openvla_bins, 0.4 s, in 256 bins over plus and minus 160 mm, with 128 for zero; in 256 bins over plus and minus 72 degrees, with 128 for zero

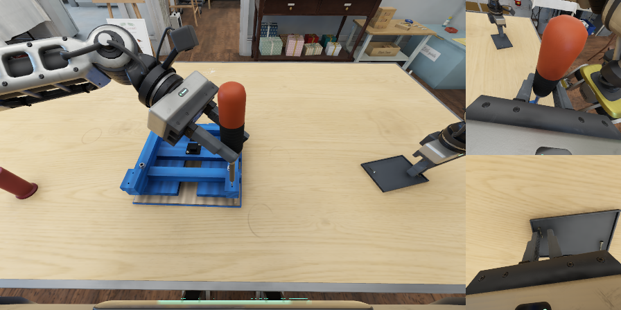R 523 43 511, 10 59 80, -95 30 -11, 17. L 4 -17 291, 79 59 16, -42 71 -56, 36. Base. Head 0 52. Camera 450, 0 -61 -79

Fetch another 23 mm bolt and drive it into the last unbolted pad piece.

128 130 131 128 128 128 39 127 132 131 128 128 128 61 128 128 128 128 128
